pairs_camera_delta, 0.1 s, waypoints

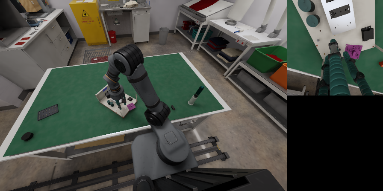R -182 78 783, 0 61 80, 13 -79 60, 45. Base. Camera 747, 0 -60 -80

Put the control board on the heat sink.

position x=+56 y=-20 z=+9 rotation rx=+0.1 ry=+8.8 rz=+12.0 grip=-1 | base forward=+0 left=+0 turn_left=+0.0
